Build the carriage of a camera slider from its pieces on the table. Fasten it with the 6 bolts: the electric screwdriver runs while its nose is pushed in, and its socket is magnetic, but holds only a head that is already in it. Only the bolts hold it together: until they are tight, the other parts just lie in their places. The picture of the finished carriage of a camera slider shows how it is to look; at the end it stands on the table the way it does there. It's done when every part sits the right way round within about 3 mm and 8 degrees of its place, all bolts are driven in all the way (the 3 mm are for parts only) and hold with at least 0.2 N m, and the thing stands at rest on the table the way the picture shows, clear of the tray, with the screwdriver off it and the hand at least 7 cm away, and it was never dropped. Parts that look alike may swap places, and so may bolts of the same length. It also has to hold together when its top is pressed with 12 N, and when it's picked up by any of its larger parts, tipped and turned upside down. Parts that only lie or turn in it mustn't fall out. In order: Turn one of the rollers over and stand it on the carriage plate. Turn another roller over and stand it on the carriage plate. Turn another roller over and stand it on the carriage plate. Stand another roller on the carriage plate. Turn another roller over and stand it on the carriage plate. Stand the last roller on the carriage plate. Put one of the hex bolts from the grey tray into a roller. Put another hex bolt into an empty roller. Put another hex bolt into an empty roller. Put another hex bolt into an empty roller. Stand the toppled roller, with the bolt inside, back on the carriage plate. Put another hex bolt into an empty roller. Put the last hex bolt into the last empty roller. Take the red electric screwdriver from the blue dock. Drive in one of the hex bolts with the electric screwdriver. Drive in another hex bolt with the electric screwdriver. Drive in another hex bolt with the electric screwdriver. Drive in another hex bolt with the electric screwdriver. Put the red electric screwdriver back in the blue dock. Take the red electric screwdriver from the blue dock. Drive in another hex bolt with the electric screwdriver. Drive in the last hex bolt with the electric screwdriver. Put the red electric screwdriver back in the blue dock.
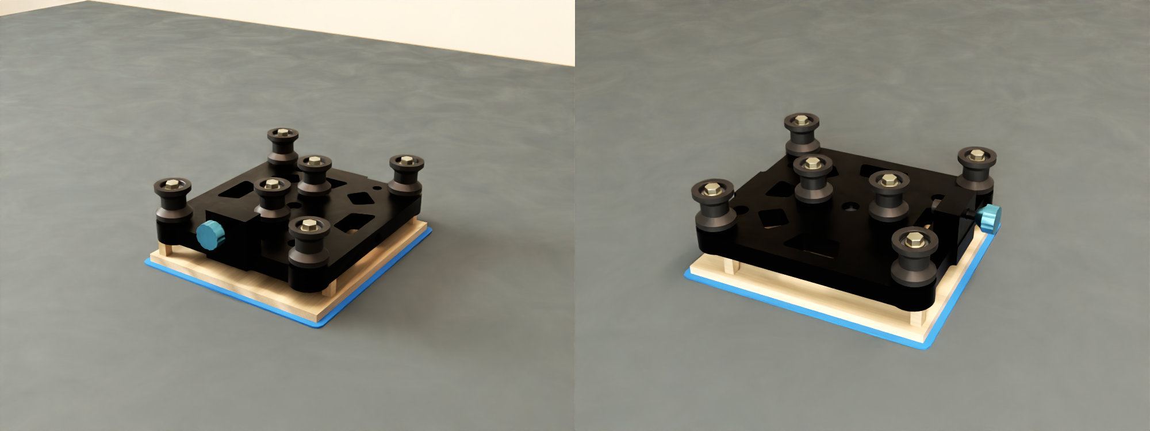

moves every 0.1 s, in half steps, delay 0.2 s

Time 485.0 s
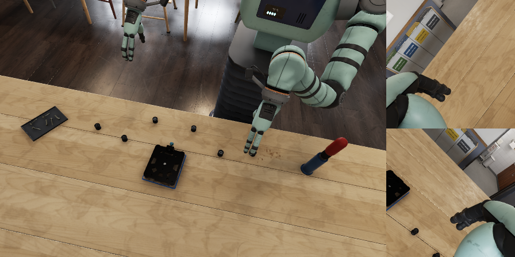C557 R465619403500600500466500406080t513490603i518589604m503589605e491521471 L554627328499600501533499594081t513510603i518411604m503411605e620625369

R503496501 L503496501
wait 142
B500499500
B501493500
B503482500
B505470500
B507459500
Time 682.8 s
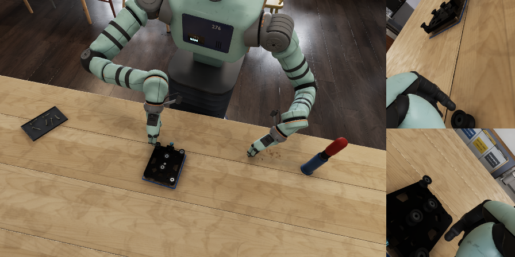C557 R482673350500600501483501402016t513519605i513559605m505536562e423642412 L578691348498600502586500551021t513484604i513437606m505463562e637666417

hold
Lt500497500i500505500
Lt500495500i500507500
Lt500495500i500507500
Lt500496500i500507499
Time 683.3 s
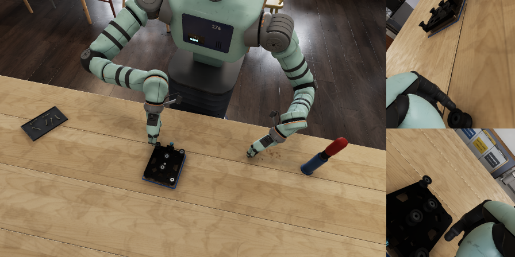C557 R482673350500600501483501402016t513519605i513559605m505536562e423642412 L578692348499600502586500551020t513484604i513438606m505463562e637667418

Lt500496500i501507500
Lt500496500i501506500
Lt500496500i501505500
Lt500498500i500505500
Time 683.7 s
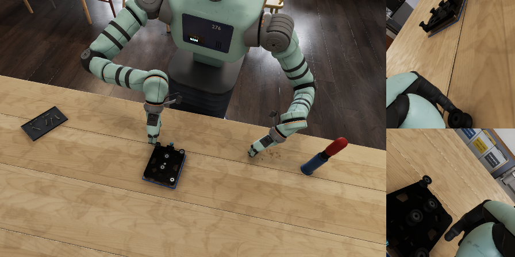C557 R482673350500600501483501402016t513519605i513559605m505536562e423642412 L578692348499600502586500551010t513478604i513447605m505463562e637667418

Lt500497499i500505498
Lt500492498i501509497m500500497
hold
Lt501491498i502508498
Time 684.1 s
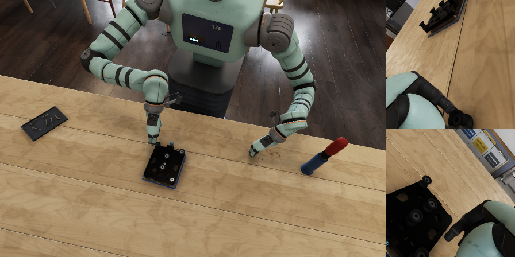C557 R482673350500600501483501402016t513519605i513559605m505536562e423642412 L577692348499600502586500551007t513477605i513451606m505463562e637667418

Lm500500497
Li501508497
Lm500500497
hold
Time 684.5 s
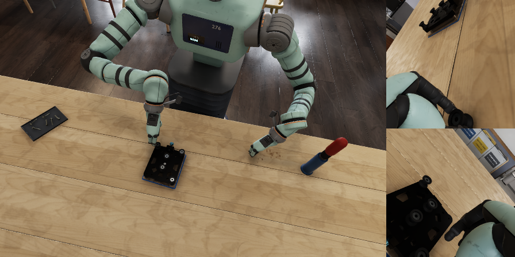C557 R482673350500600501483501402016t513519605i513559605m505536562e423642412 L578692348499600502586500551006t513476604i514452606m505463559e637667418

Lt501491498m500500498
Lm500500498
Lm500500498
Lm500500498
Lm500499498
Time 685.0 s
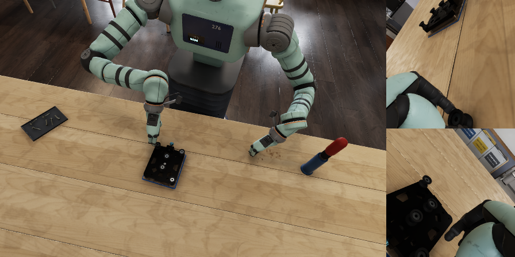C557 R482673350500600501483501402016t513519605i513559605m505536562e423642412 L578692348499600502586500551006t513476604i513452605m506463555e637667418

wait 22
R495498504 L499494503
R487498506 L499490503
R471496513 L496482500e499500487
R452494520499498498500 L488472498499502498500
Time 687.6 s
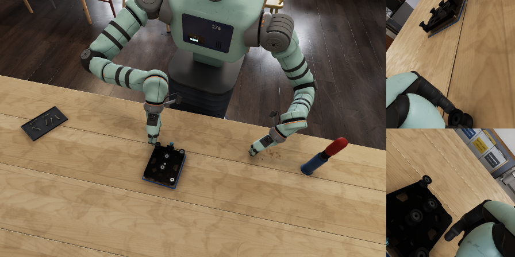C557 R481673350500600501483501402016t513519605i513559605m505536562e423642413 L577692348499600502586500551006t513475604i513452605m506462553e637667418

R434494528 L470468496499504498500
R421494534499498498500 L450468491500506500500
R414494537 L434470487500508500500e473500431
R407492537501498497500 L417472483500510500500
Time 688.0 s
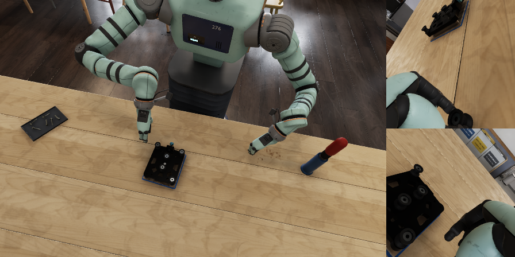C557 R472673354501600500484500401016t513519605i513559605m505536562e415640421 L574687347499600502587500549006t513475604i513452605m506462553e637665413

R407492537 L410476482500512500500
R409492537499500498500 L407476481500512500500e439504417
R410492538499498498500 L407476481501512502500
R410494538501498497500 L409474480501512502500
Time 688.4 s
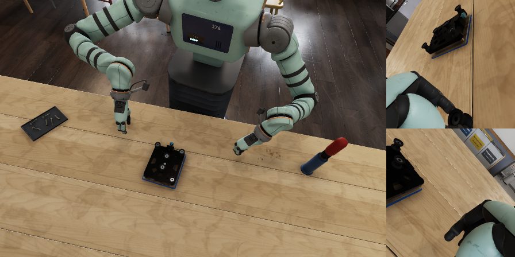C557 R452672361503600500485501401016t513519605i513559605m505536562e403634439 L557682343501600502590499543006t513475604i513452605m506462553e630665397

R410494538 L408472483501512502500e425496432
R410492538499498498500 L406472484501510502500
R410492538 L408472483501510502500
R410490539499500498500 L410474482501512502500e416488451
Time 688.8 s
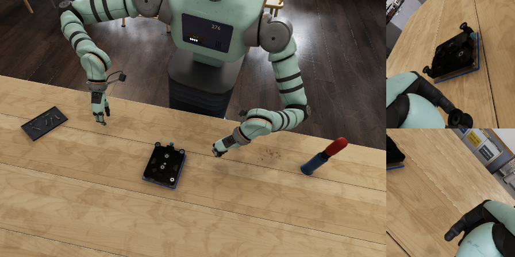C557 R434671368504600500486501401016t513519605i513559605m505536562e397623458 L540678339501600503593498536006t513475604i513452605m506462553e615665380

R412490538501500497500 L409480480501512502500
R412492538501498497500 L411484479499512503500
R412492538499498498500 L410488478499514503500
R412492538499498498500 L409494476499514503500i501507498
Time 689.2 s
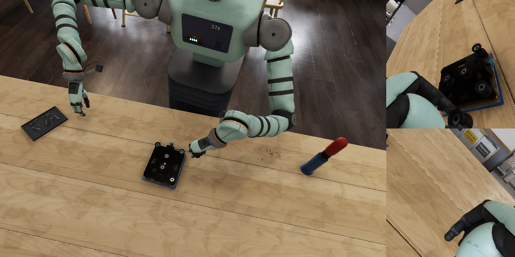C557 R414669377506600500487501401016t513519605i513559605m505536562e396609472 L519673335501600505596498527006t513475604i513452605m506462553e597661369

R410492538499498498500 L410502473498514501500
R410492538499498498500 L410510473496516502500e406478494
R411492540 L415516473497516503500
R411492542501498497500 L421520473497516503500i501508497
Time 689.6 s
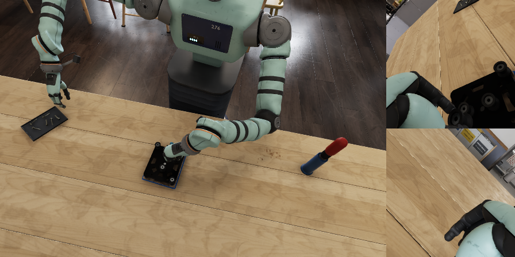C557 R392668386509600499489500401016t513519605i513559605m505536562e398598477 L496672329502600505599498516006t513475604i513451606m506462553e578656363

R412492540 L437524479495514504500
R414492537499498498500 L454526485495510504500e457472497
R416492538 L476524491496506502500
R416492538500498500500 L493520494
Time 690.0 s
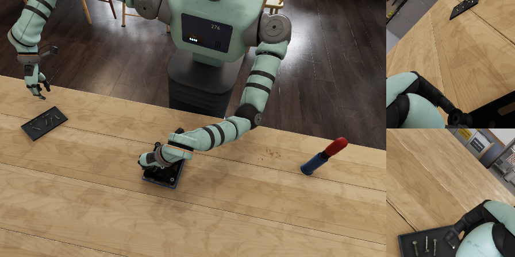C557 R374667393511599499490500401016t513519605i513559605m505536562e399598479 L480675323501600504600499505006t513475604i513451605m506462553e560649362

R427492533502498499500 L500512500
R442492527 L502506504
R462494518e495542478
R481496510
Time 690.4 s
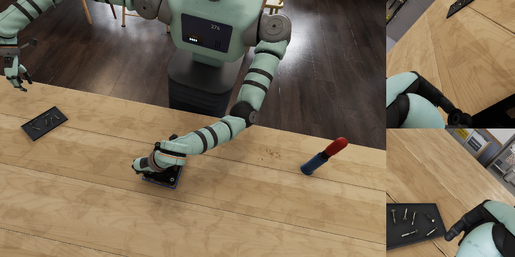C557 R353666401513599499491500400016t513519605i513559605m505536562e397608477 L474681321500600502600500501006t513475604i513451605m506462553e557647362

R493498505500500500500 L504496500i501508498
hold
hold
R504494500501500502500
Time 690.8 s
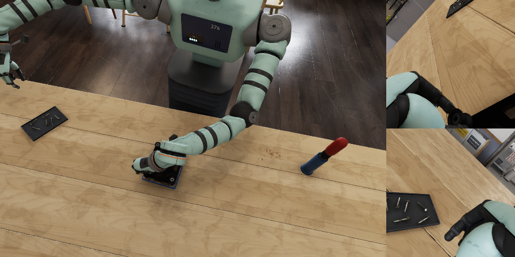C557 R347666404513599499492500400016t513519605i513559605m505536562e397614475 L474681321500600502600500501006t513475604i513451605m506462553e557647362

hold
hold
R503496503
hold
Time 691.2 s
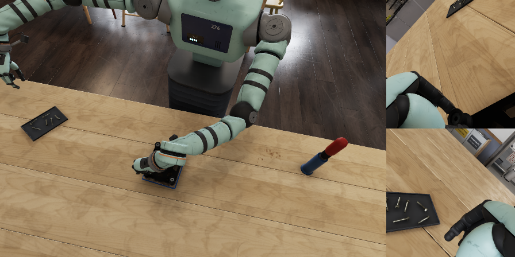C557 R347666404513599500492501400016t513519605i513559605m505536562e397614475 L474681321500600502600500501006t513475604i513451606m506462552e557647362

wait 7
L502500504
L500504504
L500508504
L502510504
L501508502
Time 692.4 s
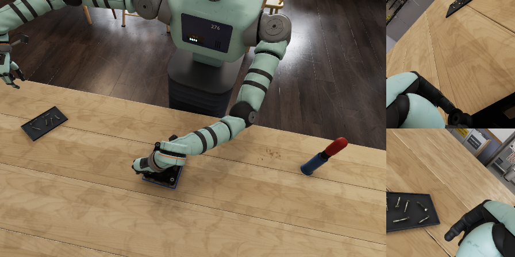C557 R347666404513599500492501400016t513519605i513559605m505536562e397614475 L474682322500600502600500501006t513475604i513451606m506462552e557648363

L501506502
hold
hold
L503498503
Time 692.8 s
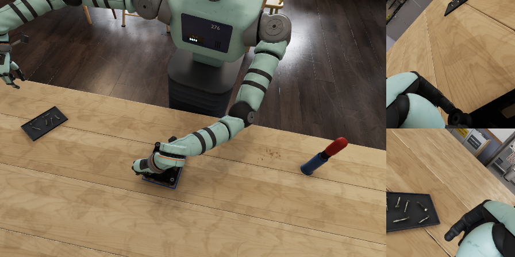C557 R347666404513599500492501400016t513519605i513559605m505536562e397614475 L474685322500600502600500501006t513475604i513451606m506462552e556648363

hold
hold
hold
hold
hold
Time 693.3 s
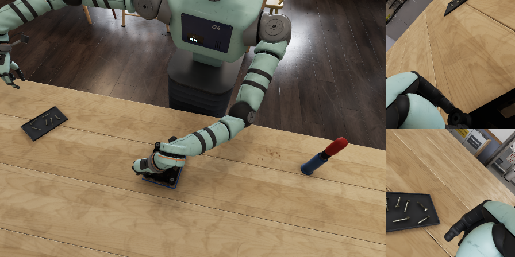C557 R347666404513599500492501400016t513519605i513559605m505536562e397614475 L474685322500600502600500501006t513475604i513451606m506462552e556649363

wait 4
Lt501496499i501505499
Lt500499500i500501500
Lt500501500i500499500
Lt500502500i500499500
Lt500502500i500498500
Lt500503500i499497500
Lt500507500i499489499m500500502
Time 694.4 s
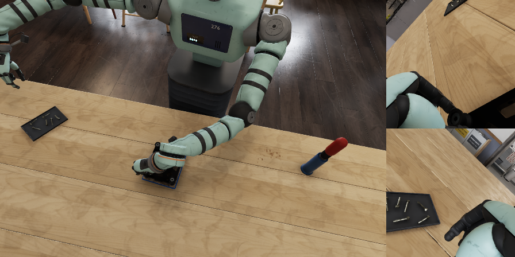C557 R347666404513599500492501400016t513519605i513559605m505536562e397614475 L474685322500600502600500501008t513477605i513450606m506462552e556649363

Lt500505500i500491499m500502504
Lt500502500m500501506
Lt500499500i500499500m500500505
L503494501t500493500i500504500m500500506
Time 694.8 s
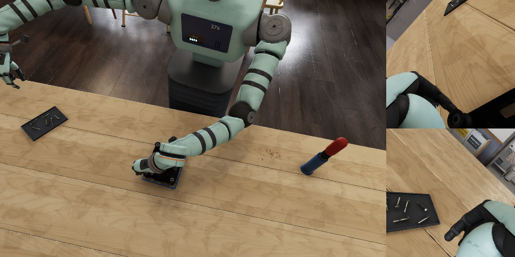C557 R347666404513599499492501400016t513519605i513559605m505536562e397614475 L474685322500600502600500501017t513482605i513442605m506463554e556649364

L503492501
L503486501t500501500i500499500
L503478501
L503468501
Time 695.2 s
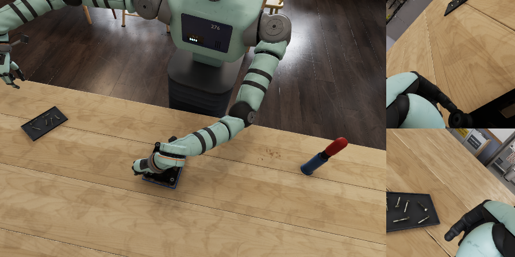C557 R347666404513599500492501400016t513519605i513559605m505536562e397614475 L474685322500600502600500501012t513477605i513443605m506463562e556648363

L503458503
L503456503
L502460504
L503470501
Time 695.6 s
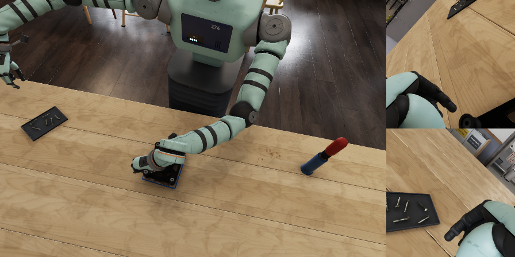C557 R347666404513599500492501400016t513519605i513559605m505536562e397614475 L474679322500600502600500501017t513481605i513440605m506463562e557647362

L503482501
L503490501
hold
hold
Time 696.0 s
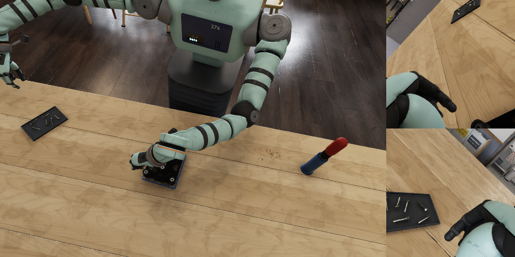C557 R347666404513599500492501400016t513519605i513559605m505536562e397614475 L474673322500600502600500501017t513481605i513440605m506463562e557644361

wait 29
Rt500499500i500501500
Rt500494501i500508501
Rt500484501i500518501
Rt500476500i500525499
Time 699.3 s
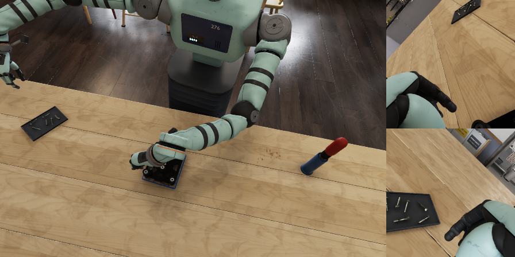C557 R347666404513599500492501400017t513519605i513560606m505536562e397614475 L474672322500600502600500501017t513481605i513440605m506463562e557644361

Rt500477498i500521497
hold
hold
hold
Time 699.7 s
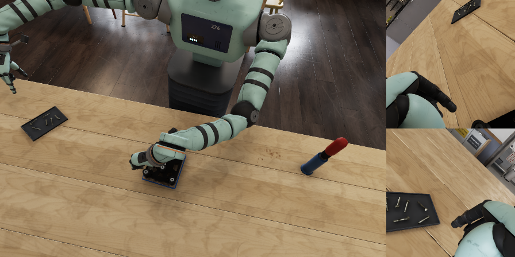C557 R347666404513599500492501400055t513494605i513587605m505536562e397614475 L474672322500600502600500501017t513481605i513440605m506463562e557644361

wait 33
R506498499
R509500496
R521504489499498503500t500504501i500495501
R535512476500498504500
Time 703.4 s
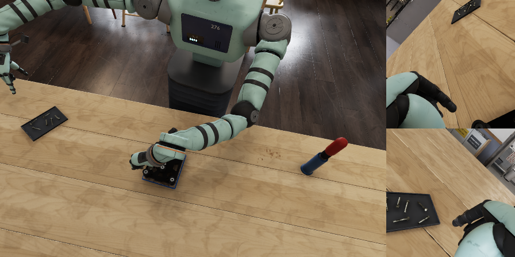C557 R347666403513599500492501400059t512490603i513588604m505536562e397614475 L474672322500600502600500501017t513481605i513440605m506463562e557644361

R547522463500498504500t500506501i500496501
R562528452500496504500t500511502i500493501m500500499
R569532447501494506500t501526502i501479501m500500498
R570534444499494507500t502541497i502464496m500500497
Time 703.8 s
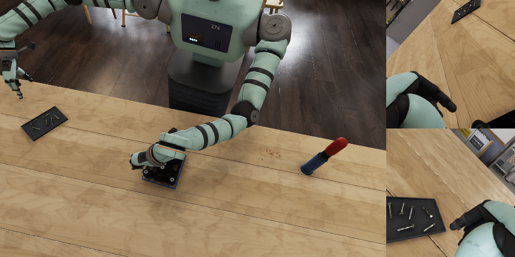C557 R353670398510599500493501400051t513494604i513580607m505536562e397614476 L474672322500600502600500501017t513481605i513440605m506463562e557644361

R571534443499496507500t502539493i503466492m500500497
R573534443499496507500t502524493i503480492m500500497
R570534444499496507500t499465501i498538501m500500503
R563532449498496505500
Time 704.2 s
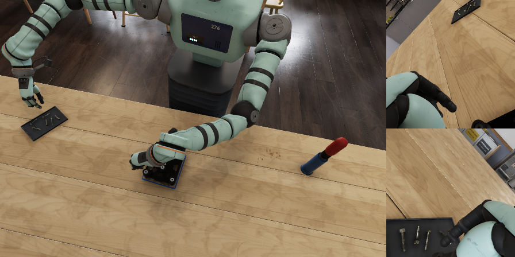C557 R368679385505600501497501400000t514532604i515544604m505536559e396617473 L474672322500600502600500501017t513481605i513440605m506463562e557644361

R551530461500496504500
R533530475
R519526488
R509522496498500501500
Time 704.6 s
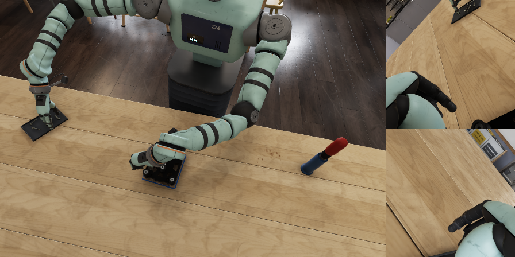C557 R381687374501600501500501400043t513502606i513579606m505536562e397623466 L474672322500600502600500501017t513481605i513440605m506463562e557644361

R503516501
R502510504
R503504503
R503500501
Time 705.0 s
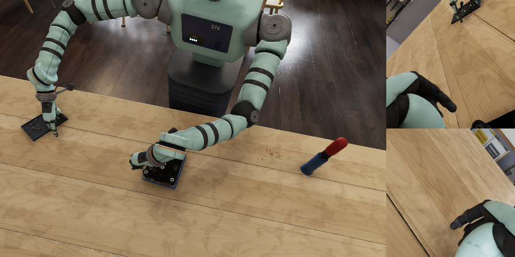C557 R383692372500600500500500400049t513497605i513581605m505536562e397628465 L474672322500600502600500501017t513481605i513440605m506463562e557644361

hold
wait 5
R501498502t500501499
R501500502
R503502501
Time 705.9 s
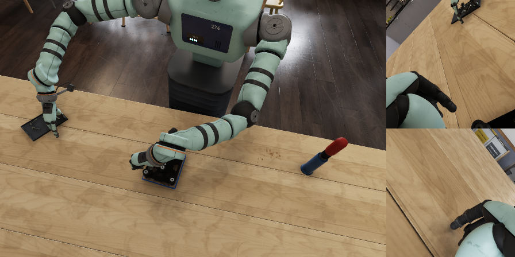C557 R383693372500600500500500400049t513497605i513581605m505536562e397628464 L474672322500600502600500501017t513481605i513440605m506463562e557644361

R505500502t499501500
R507500501
R509500501
R515500500
